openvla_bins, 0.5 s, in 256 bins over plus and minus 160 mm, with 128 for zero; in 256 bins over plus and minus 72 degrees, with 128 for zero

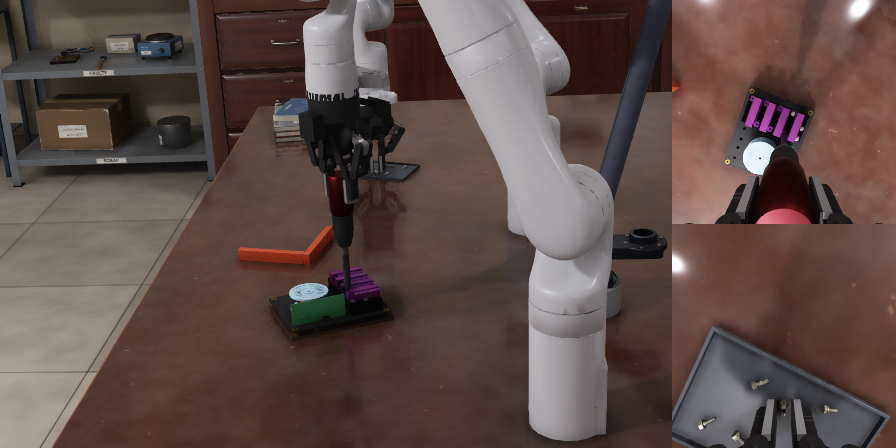R 83 -132 2343, 7 93 36, -100 8 -3, 11. L 7 -59 1652, 8 92 38, 63 25 -73, 38. Camera 1524, -7 -93 -36

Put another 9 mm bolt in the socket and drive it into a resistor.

128 128 128 128 128 128 33 129 128 130 128 128 128 83
